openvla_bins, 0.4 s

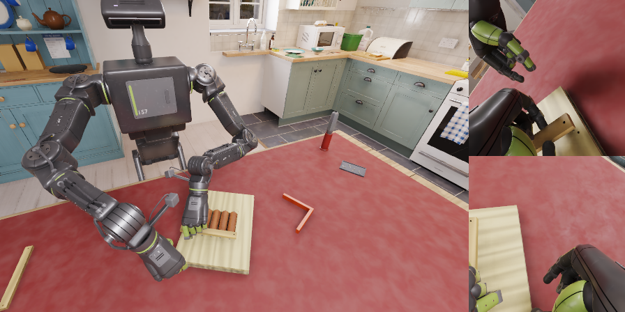R -161 279 611, -8 40 91, 68 69 -24, 22, tips 15 21 124, 15 73 126, 6 44 74, -10 40 66, -22 39 59. L -135 250 724, 1 82 57, 13 -57 81, 7, tips 17 -31 106, 18 -62 108, 6 -45 63, -10 -43 56, -22 -42 51. Base. Camera 681, 3 -81 -58

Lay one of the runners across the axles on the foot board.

128 128 127 128 128 128 59 128 128 128 128 128 128 128 128 128 128 128 128 128 128 128 128 133 132 128 128 128 0 128 128 128 128 128 128 128 128 128 128 128 128 128 128 128 128 128 128
